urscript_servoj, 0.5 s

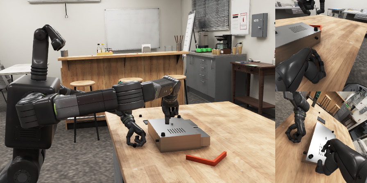R joints 108 16 -99 68 119 -54 -31, 593 30 897, -1 -1 -100, 25 97 -1, 17, tips 17 24 106, 17 69 107, 6 43 74, -10 40 66, -21 39 59. L joints 61 58 -70 108 95 -38 16, 451 120 760, -30 -54 -79, -87 49 0, 5, tips 18 -33 106, 18 -62 107, 7 -45 63, -10 -43 56, -22 -42 51. Torso joints 187. Base. Camera 242 -1257 1303, 17 97 -19, 98 -18 -4
servoj([1.8858, 0.2832, -1.7356, 1.1784, 2.0767, -0.9457, -0.5445]) # right
rq_move(209) # right
set_thumb([0.017, 0.024, 0.106]) # right
set_index([0.017, 0.069, 0.107]) # right
set_middle([0.006, 0.043, 0.074]) # right
set_ring([-0.010, 0.040, 0.066]) # right
set_little([-0.021, 0.039, 0.059]) # right
servoj([1.0571, 1.0179, -1.2158, 1.8829, 1.6620, -0.6660, 0.2731]) # left
rq_move(240) # left
set_thumb([0.018, -0.033, 0.106]) # left
set_index([0.018, -0.062, 0.107]) # left
set_middle([0.007, -0.045, 0.063]) # left
set_ring([-0.010, -0.043, 0.056]) # left
set_little([-0.022, -0.042, 0.051]) # left
set_torso([0.187])
set_base([0.000, 0.000, 0.0000])

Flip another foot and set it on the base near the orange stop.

rq_move(207) # right
set_thumb([0.016, 0.024, 0.106]) # right
set_index([0.017, 0.070, 0.107]) # right
servoj([1.0560, 1.0175, -1.2154, 1.8816, 1.6653, -0.6660, 0.2712]) # left
rq_move(230) # left
set_thumb([0.018, -0.030, 0.106]) # left
set_index([0.018, -0.064, 0.107]) # left
set_middle([0.007, -0.045, 0.062]) # left
set_little([-0.021, -0.042, 0.051]) # left
set_base([0.000, 0.000, 0.0001])
